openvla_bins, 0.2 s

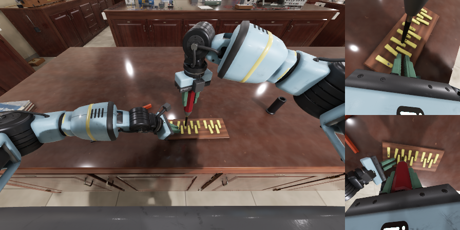R 66 -54 457, -1 65 76, 93 -28 25, 33. L 19 69 562, 65 25 72, 38 71 -59, 9. Base. Head 0 50. Camera 508, 0 -64 -77

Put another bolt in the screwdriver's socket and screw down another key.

127 129 130 128 128 128 0 128 128 128 128 128 128 22 128 128 128 128 128
